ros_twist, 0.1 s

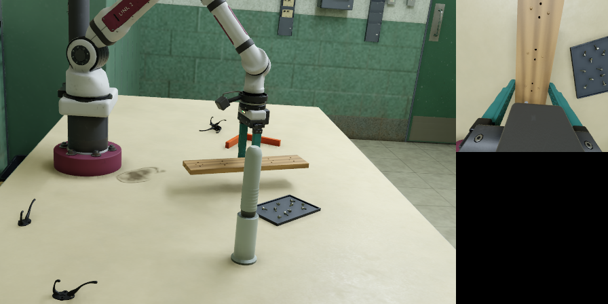R 402 -97 825, 0 1 -100, 29 -96 -1, 65. Camera 238 -1351 1252, 9 95 -31, 99 -7 8

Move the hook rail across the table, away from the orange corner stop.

twist: {linear: {x: -0.114, y: -0.139, z: -0.030}, angular: {x: -0.01, y: -0.06, z: 0.54}}
gripper: {position: 0.055}
